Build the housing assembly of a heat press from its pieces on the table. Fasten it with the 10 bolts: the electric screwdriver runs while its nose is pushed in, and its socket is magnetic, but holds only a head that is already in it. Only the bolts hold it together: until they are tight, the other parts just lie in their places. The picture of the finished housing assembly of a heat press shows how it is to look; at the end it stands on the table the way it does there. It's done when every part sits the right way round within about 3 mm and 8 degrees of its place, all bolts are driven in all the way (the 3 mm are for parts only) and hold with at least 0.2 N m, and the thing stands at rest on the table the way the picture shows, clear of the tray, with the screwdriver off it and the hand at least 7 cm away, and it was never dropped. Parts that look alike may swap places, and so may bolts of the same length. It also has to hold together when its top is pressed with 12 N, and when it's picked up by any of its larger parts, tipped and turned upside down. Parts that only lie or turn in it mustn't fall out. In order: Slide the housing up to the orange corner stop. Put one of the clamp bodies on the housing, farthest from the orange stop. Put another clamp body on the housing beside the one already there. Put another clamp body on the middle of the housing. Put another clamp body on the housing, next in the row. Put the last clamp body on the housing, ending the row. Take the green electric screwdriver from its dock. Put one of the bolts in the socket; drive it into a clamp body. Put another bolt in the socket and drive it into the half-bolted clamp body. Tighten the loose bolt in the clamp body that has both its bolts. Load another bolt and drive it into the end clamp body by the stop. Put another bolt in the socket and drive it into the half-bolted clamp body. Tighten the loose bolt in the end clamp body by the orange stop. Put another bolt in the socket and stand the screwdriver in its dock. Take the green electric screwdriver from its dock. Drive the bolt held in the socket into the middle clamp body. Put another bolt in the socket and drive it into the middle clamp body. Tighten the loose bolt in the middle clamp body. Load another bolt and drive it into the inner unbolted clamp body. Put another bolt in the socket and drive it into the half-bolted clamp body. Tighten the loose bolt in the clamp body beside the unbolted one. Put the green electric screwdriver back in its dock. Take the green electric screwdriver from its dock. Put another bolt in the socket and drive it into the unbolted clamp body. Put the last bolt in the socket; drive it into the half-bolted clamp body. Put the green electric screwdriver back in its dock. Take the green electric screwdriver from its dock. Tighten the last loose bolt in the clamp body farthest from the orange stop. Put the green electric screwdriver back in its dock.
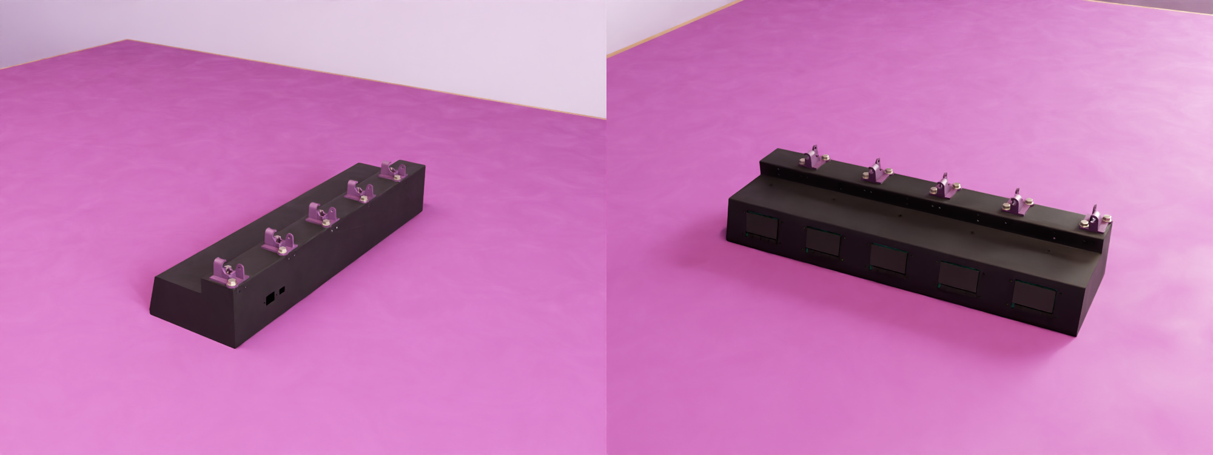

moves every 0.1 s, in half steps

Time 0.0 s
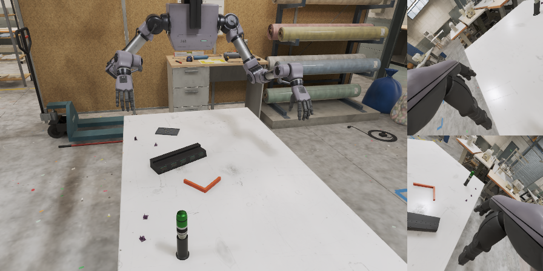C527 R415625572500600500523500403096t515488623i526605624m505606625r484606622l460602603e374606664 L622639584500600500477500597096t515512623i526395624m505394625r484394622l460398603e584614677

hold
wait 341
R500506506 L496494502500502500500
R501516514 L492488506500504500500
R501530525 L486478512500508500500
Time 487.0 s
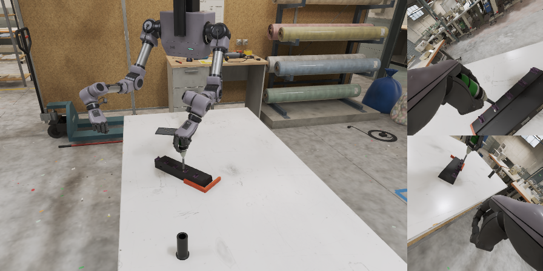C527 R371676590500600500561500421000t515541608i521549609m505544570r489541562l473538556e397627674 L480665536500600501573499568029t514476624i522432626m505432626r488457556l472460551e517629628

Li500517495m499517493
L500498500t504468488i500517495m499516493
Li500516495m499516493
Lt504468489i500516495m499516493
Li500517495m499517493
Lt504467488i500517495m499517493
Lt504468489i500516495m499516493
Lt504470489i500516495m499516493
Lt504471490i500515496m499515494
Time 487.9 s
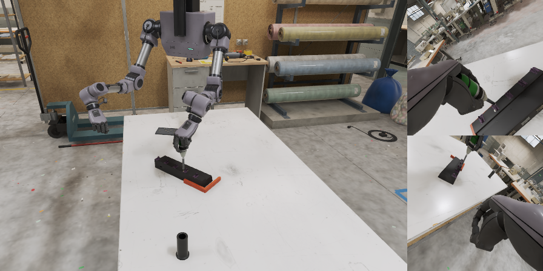C527 R371675590500600500561500421000t515541608i521549609m505544570r489541562l473538556e397627674 L480665536500600501573499568029t514476624i522432625m505432626r488457556l472460551e517630628

Li500515496m499515494
Lt504468489i500516495m499516493
Li500516495m499516493
Li500516495m499516493
Lt503469489i500516495m499515493
Lt503470490i500515496m499515494
Lt503469489i500516495m499516494
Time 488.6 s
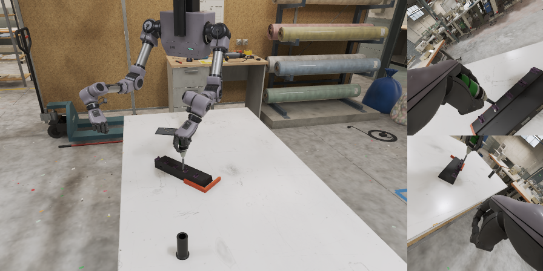C527 R371675590500600500561500421000t515541608i521549609m505544570r489541562l473538556e397627674 L480665536500600501573499568029t515476624i522432625m505432625r488457556l472460551e517630628

Lt504467488i500517495m499516493
Li500517495m499516493
Li500517495m499516493
Lt504468488i500516495m499516493
Lt503469489i500516495m499516493
Li500516495m499516493
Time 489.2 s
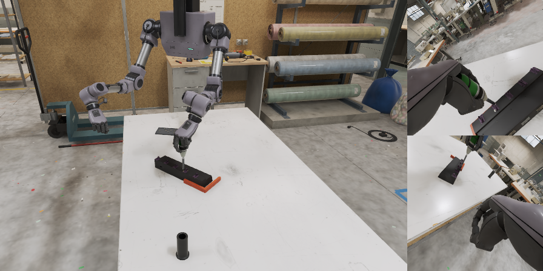C527 R371675590500600500561500421000t515541608i521549609m505544570r489541562l473538556e397627674 L480665536500600501573499568029t515476624i522432625m505432625r488457556l472460551e517630628

Lt504467488i500517495m499516493
Li500517495m499516493
Li500516495m499516493
Lt504469489i500516495m499516493
Li500516495m499516493
Li500516496m499515494
Lt504467488i500517495m499516493
Li500517495m499516493
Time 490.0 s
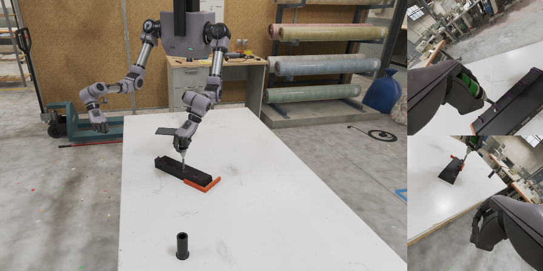C527 R371675590500600500561500421000t515541608i521549609m505544570r489541562l473538556e397627674 L480665536500600501573499568029t515476624i522432626m505432625r488457556l472460551e517630628

Li500517495m499516493
Lt503469489i500516495m499516494
Lt503470490i500516495m499515494
Lt503471490i500515495m499515494
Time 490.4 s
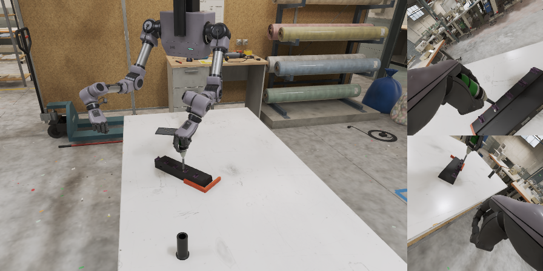C527 R371675590500600500561500421000t515541608i521549609m505544570r489541562l473538556e397627674 L480665536500600501573499568029t515476624i522432625m505432626r488457556l472460551e517630628

Li500515496m499515494
Li500515496m499515494
Lt504468488i500516495m499516493
Lt504467488i500517495m499517493
Li500517495m499517493
Li500517495m499517493
Lt504468489i500517495m499516493
Lt503469489i500516495m499516493
Lt503470490i500516496m499515494
Lt504469489i500516495m499516493
Lt504468488i500516495m499516493
Lt504468489i500516495m499516493
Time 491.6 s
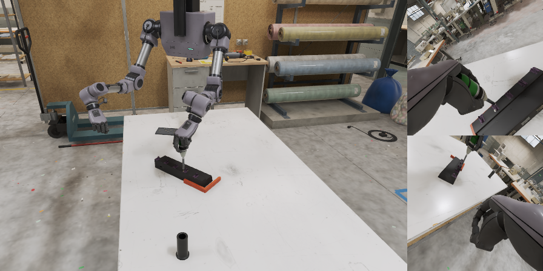C527 R371675590500600500561500421000t515541608i521549609m505544570r489541562l473538556e397627674 L480665536500600501573499568029t515476624i522432625m505432625r488457556l472460551e517630628

Li500516495m499516493
Lt504468488i500517495m499516493
Lt504469489i500516495m499516493
Li500516495m499516493
Lt504468488i500516495m499516493
Li500516495m499516493
Lt504467488i500517495m499516493
Li500517495m499516493
Li500517495m499516493
Lt503469489i500516495m499516493
Li500516495m499516493
Lt503470490i500515496m499515494
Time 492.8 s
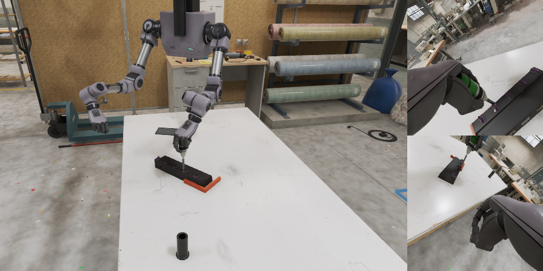C527 R371675590500600500561500421000t515541608i521549609m505544570r489541562l473538556e397627674 L480665536500600501573499568029t514476624i522432626m505432625r488457556l472460551e517630628

Lt504468488i500516495m499516493
Li500516495m499516493
Lt504468489i500516495m499516493
Lt504468488i500517495m499516493
Li500517495m499516493
Lt504469489i500516495m499516493
Lt504468489i500516495m499516493
Lt504469489i500516495m499516493
Lt504470490i500515496m499515494
Li500515496m499515494
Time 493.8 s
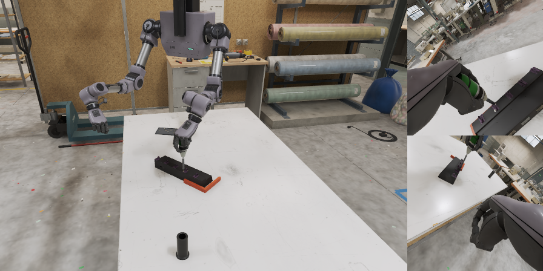C527 R371675590500600500561500421000t515541608i521549609m505544570r489541562l473538556e397627674 L480665536500600501573499568029t515476624i522432626m505432625r488457556l472460551e517630628

Li500515496m499515494
Lt503471490i500515495m499515494
Li500515495m499514494
Lt503470490i500516495m499515494
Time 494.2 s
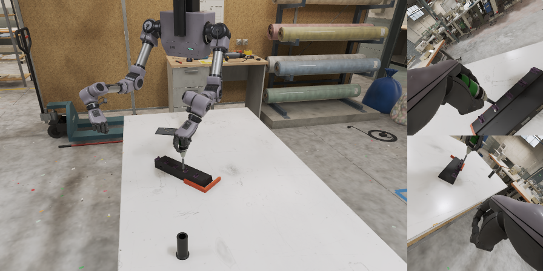C527 R371675590500600500561500421000t515541608i521549609m505544570r489541562l473538556e397627674 L480665536500600501573499568029t515476624i522432625m505432625r488457556l472460551e517630628

Lt503467488i500517495m499517493
Lt504465487i500518495m499518493
Li500518495m499517493
Lt504466488i500518495m499517493
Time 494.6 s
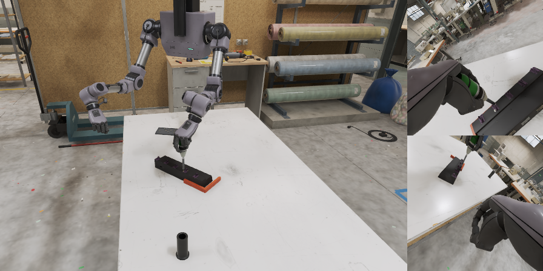C527 R371675590500600500561500421000t515541608i521549609m505544570r489541562l473538556e397627674 L480665536500600501573499568029t515476624i522432626m505432626r488457556l472460551e517630628

Lt504467488i500517495m499517493
Lt503469489i500516495m499516493
Lt503471490i500516495m499515494
Li500515496m499515494
Lt503472491i500515496m499515494
L499502499i500515496m499515494
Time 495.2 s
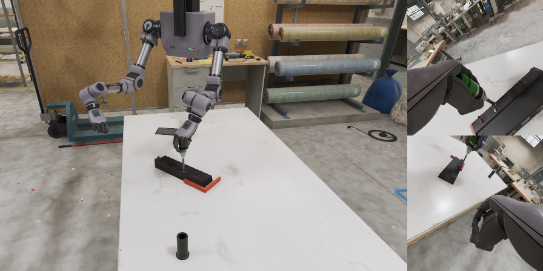C527 R371675590500600500561500421000t515541608i521549609m505544570r489541562l473538556e397627674 L480665536500600501573499568029t515476624i522432626m505432626r488457556l472460551e517630628

L497506497i500515496m499515494
L497508497i500514496m499514494
L500506500i500514496m499514494
L500504500t504471491i500515496m499515494
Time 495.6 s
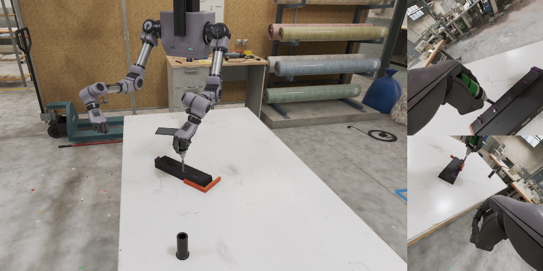C527 R370675590500600500561500421000t515541608i521549609m505544570r489541562l473538556e397627674 L480667536500600501573499568029t514476624i522432626m505432626r488457556l472460551e516630628

L499502501t504469489i500516495m499516493
L499500501t504468489i500516495m499516493
L501502501i500516495m499516493
L501504501t504468488i500517495m499516493
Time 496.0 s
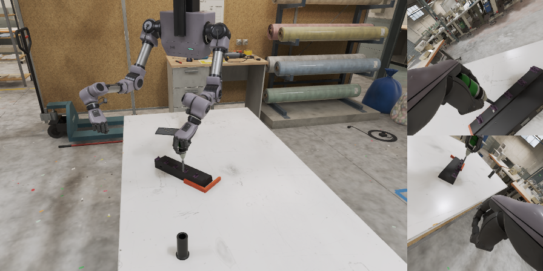C527 R370675590500600500561500421000t515541608i521549609m505544570r489541562l473538556e397627674 L480668536500600501573499568029t515476624i522432625m505432625r488457556l472460551e516630628

L501506501t504467488i500517495m499517493
L500508503t504466488i500517495m499517493
L500508503t504465487i500517494m499517493
L502510504t504466487i500517494m499517493
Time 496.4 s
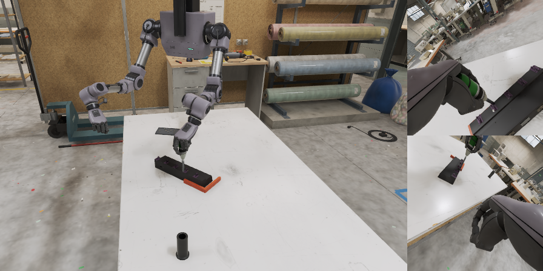C527 R371675590500600500561500421000t515541608i521549609m505544570r489541562l473538556e397627674 L480669536500600501573499568029t515476624i522432625m505432625r488457556l472460551e516630629

L502512504i500517495m499517493
L502512504t504465487i500518495m499517493
L502512504t505463485i499519494m499519492
L502512504i499519494
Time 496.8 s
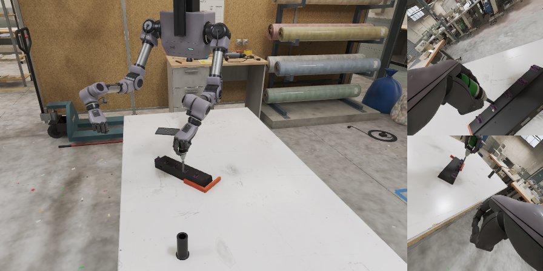C527 R371675590500600500561500421000t515541608i521549609m505544570r489541562l473538556e397627674 L480669536500600501573500568029t515476624i522432625m505432625r488457556l472460551e517630629

Li499519494
Lt504464486i499519494m499518492
L502510504i499519494m499518492
Lt504465486i500518494
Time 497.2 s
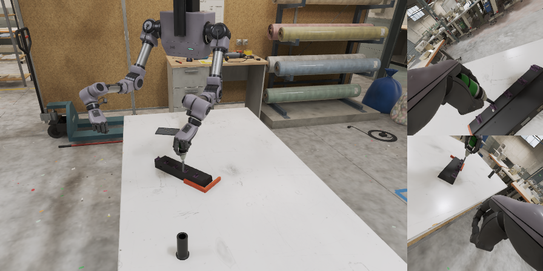C527 R371675590500600500561500421000t515541608i521549609m505544570r489541562l473538556e397627674 L480669536500600501573500568029t515476624i522432625m505432625r488457556l472460551e517630629

Lt504466487i500518494m499517493
Lt504467488i500517495m499517493
Li500517495m499516493
Lt503468488i500517495m499516493
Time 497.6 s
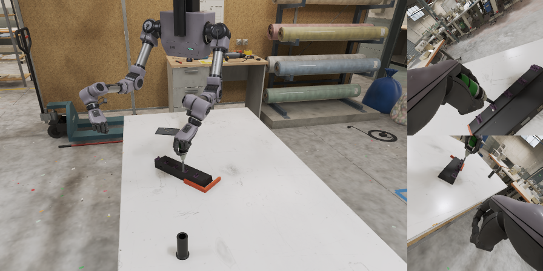C527 R371675590500600500561500421000t515541608i521549609m505544570r489541562l473538556e397627674 L480670536500600501573500568029t515476624i522432625m505433625r488457556l472460551e517630629

Li500516495
Li500517495m499515494
Lt496462484i499521493m499516493
Lt500460483i499521493m500519492
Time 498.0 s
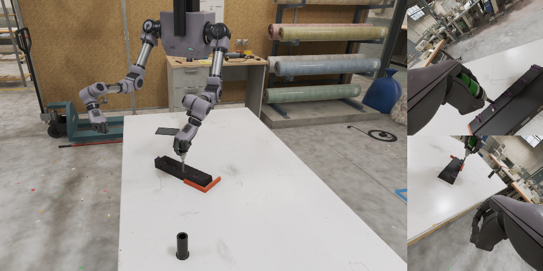C527 R370675590500600500561500421000t515541608i521549609m505544570r489541562l473538556e397627674 L480670536500600501573500568029t515476624i522432625m505432625r488457556l472460551e517630629

Lt503460483i499521493
Lt506460483i499521493m500521491
Lt506461484i499520494
Lt506462485i499519494m499520492
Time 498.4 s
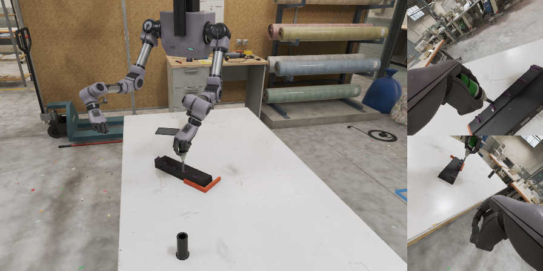C527 R371675590500600500561500421000t515541608i521549609m505544570r489541562l473538556e397627674 L480670537500600501573500568029t513475624i522432625m505432625r488457556l472460551e517630629

Lt506464486i500518495m499519493
Lt506465487i500518495m499518493
Lt505466488i500517495m499517493
Lt505467488i500517495m499517493
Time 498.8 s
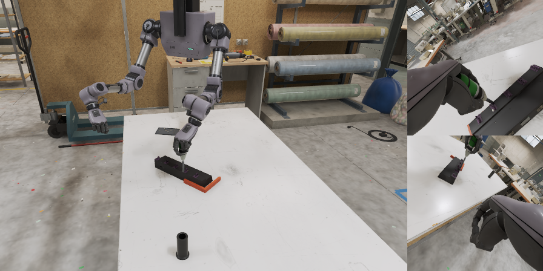C527 R371675590500600500561500421000t515541608i521549609m505544570r489541562l473538556e397627674 L480670537500600501573500568029t514476624i522432625m505432625r488457556l472460551e517630629

Lt504469489i500516495m499516494
Li500516495m499516494
Li500516495m499516494
Lt505467488i500517495
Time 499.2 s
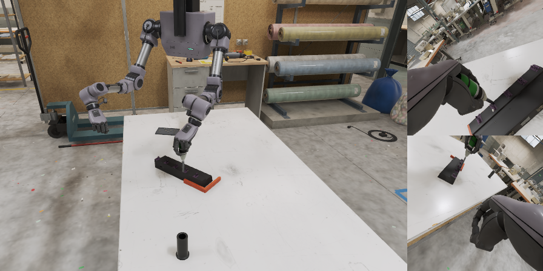C527 R371675590500600500561500421000t515541608i521549609m505544570r489541562l473538556e397627674 L480670536500600501573500568029t514476624i522432625m505432625r488457556l472460551e517630629

Li500517495m499517494
Lt505466487i500517494m499517493
Li500517494m499517493
Li500517495
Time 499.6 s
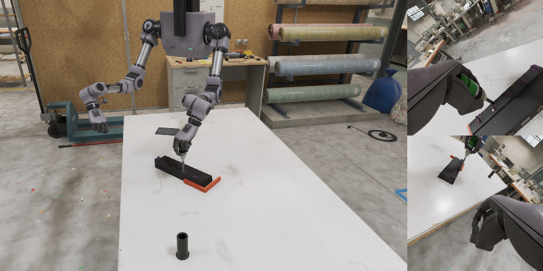C527 R371675590500600500561500421000t515541608i521549609m505544570r489541562l473538556e397627674 L480670536500600501573500568029t514476624i522432625m505432625r488457556l472460551e517630629

Lt505464486i500518495m499518493
Lt505462485i499520494m499519492
Li499520494
Lt505463485i499519494
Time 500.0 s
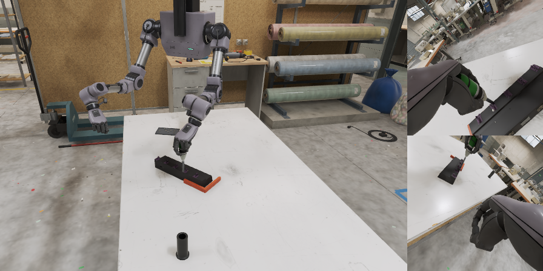C527 R371675590500600500561500421000t515541608i521549609m505544570r489541562l473538556e397627674 L480670536500600501573500568029t514475624i522432625m505432625r488457556l472460551e517630629

L500506503t505464486i499519494m499519493
L500504500i499519494m499518493
L499500499t505465486i500518494m499518493
L499498499501500499500t505465487i500518495m499518493
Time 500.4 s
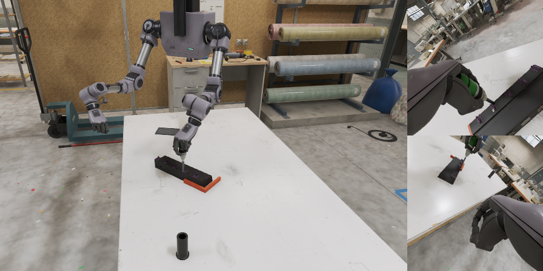C527 R371675590500600500561500421000t515541608i521549609m505544570r489541562l473538556e397627674 L480669536500600501573499568029t514476624i522432625m505432625r488457556l472460551e516630628

L496500499501500496500i500518495m499518493
L489502498504500490500i500518495m499518493
L479504497505500483500t504466487i500518494m499517493
L471506496504500477500t504467488i500518495
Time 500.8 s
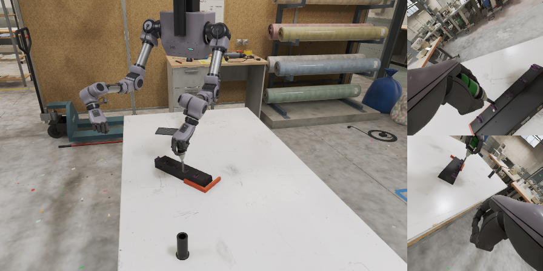C527 R371675590500600500561500421000t515541608i521549609m505544570r489541562l473538556e397627674 L478669535507600503573492568029t515475624i522432625m505432625r488457556l472460551e511628626

L469506496506500473500i500517495m499517494
L470506494506500473500i500517495m499517494
L473508494506502473500i500517495m499517494
L474510496504502474500t504468488i500517495m499516493
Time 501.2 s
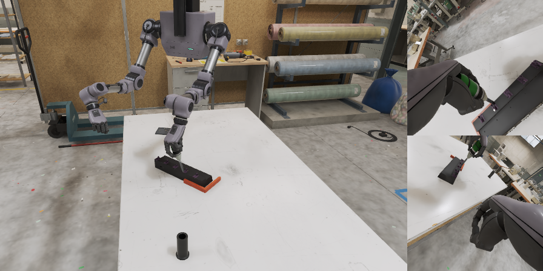C527 R371675590500600500561500421000t515541608i521549609m505544570r489541562l473538556e397627674 L473670534527596507570475567029t515476624i522432625m505432625r488457556l472460551e499621622

L479510497504500477500t504468489i500517495m499516494
L484508499503500484500i500516495m499516494
L493500499501500493500t503466487i500518494m499517493
L497494500i500518494m499517493
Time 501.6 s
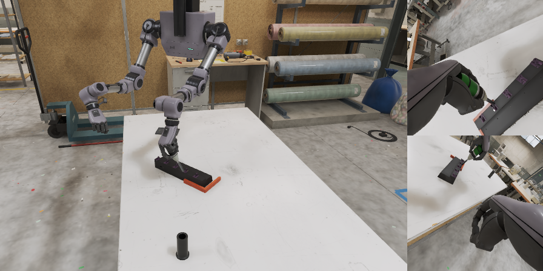C527 R370675590500600500561500421000t515541608i521549609m505544570r489541562l473538556e397627674 L469671534538592510566465566029t515476624i522431625m505432625r488457556l472460551e493616619

L496486499t503467488i500517495m499517493
L491478498i500517495m499517493
L490478496i500517495m499517493
L493484496t504468488i500517495m499517493
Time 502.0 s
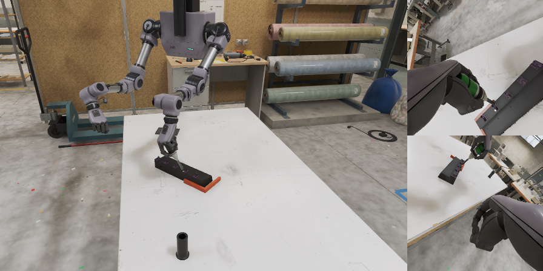C527 R371675590500600500561500421000t515541608i521549609m505544570r489541562l473538556e397627674 L468668534538592510566466566029t515476624i522432625m505432625r488457556l472460551e492615619

L497490497t504468489i500517495m499516494
Li500517495m499516494
Li500517495m499516494
L499498499t503469489i500517495m499516493
Lt503470489i500516495m499516493
Lt503470490i500516496m499516494
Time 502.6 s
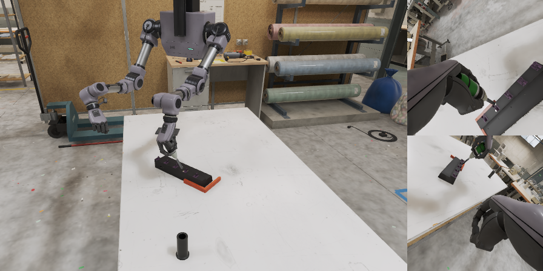C527 R371675590500600500561500421000t515541608i521549609m505544570r489541562l473538556e397627674 L467667534538592510566466566029t515475624i522431625m505432626r488457556l472460551e491615619

Li500516495m499516493
Lt504468488i500517495m499517493
Lt503469489i500517495m499517493
Lt504468489i500517495m499517493
Lt504466487i500518494m499518492
Li500518494m499518492
